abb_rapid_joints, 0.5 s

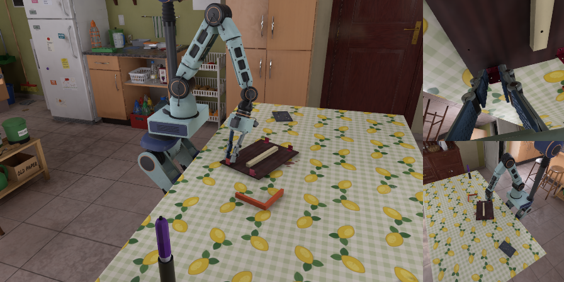R joints -4 25 -15 134 -36 33 -44, 318 -172 42, -18 -40 -90, 91 -41 0, 22. Torso joints 278. Base. Camera 674 -1381 726, -31 85 -43, 94 33 -3
MoveAbsJ [-4.1,25.5,-15.4,133.5,-35.6,33.5,-44.0], vmax, fine, tool0;
g_MoveTo 21.9;
Set_torso [278.2];
Set_base [0.0,0.0,0.0];

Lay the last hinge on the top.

MoveAbsJ [-4.1,26.0,-15.5,133.7,-35.8,32.8,-43.6], vmax, fine, tool0;
g_MoveTo 0.3;
Set_base [-0.1,-0.2,0.0];
